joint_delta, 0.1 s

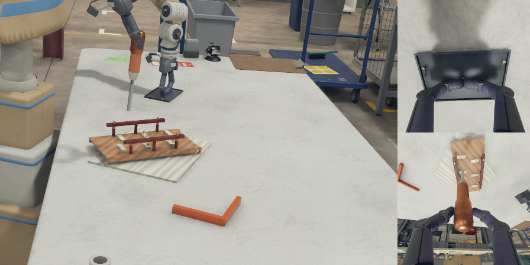R joints 120 40 -105 106 -65 11 36, 468 -203 331, 33 28 -90, -57 82 4, 29, tips 0 -24 145, 0 21 146. L joints 71 46 -103 78 -60 -8 28, 383 386 -1, 1 0 -100, 6 100 0, 0, tips 0 8 127, 0 -7 128. Torso joints 532. Base. Camera 1026 -1787 739, -21 91 -36, 96 26 9

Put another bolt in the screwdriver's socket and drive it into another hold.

R501500500499499502500485t500524490i500466482 L498501500501502500500500t500493497i500510495 B500500500
